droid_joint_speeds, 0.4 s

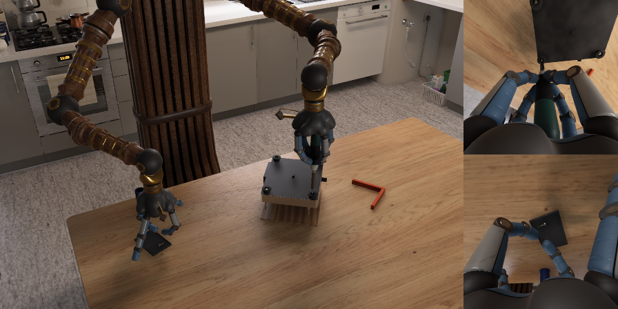R joints 61 49 -96 88 50 -84 170, 649 -332 817, -1 0 -100, -76 -65 0, 16, tips 0 -18 163, 146 0 158, 0 18 163, -146 0 158. L joints 30 72 -83 75 69 -92 43, 805 165 1043, 1 3 -100, -100 2 -1, 23, tips 0 22 178, 15 -4 177, -7 -21 177, -28 7 177. Torso joints 488. Base. Camera 1850 -609 1832, -78 36 -51, 44 90 -4

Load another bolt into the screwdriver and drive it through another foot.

[0.00, 0.00, 0.00, 0.00, 0.00, 0.00, 0.00, 0.92, 0.000, 0.000, 0.000, 0.000, 0.000, 0.000, 0.000, 0.000, 0.000, 0.000, 0.000, 0.000, 0.00, -0.03, -0.01, -0.02, -0.02, 0.02, -0.01, 0.96, 0.000, 0.000, 0.000, 0.000, 0.000, 0.000, 0.000, 0.000, 0.000, 0.000, 0.000, 0.000, 0.000, 0.000, 0.000, 0.000]
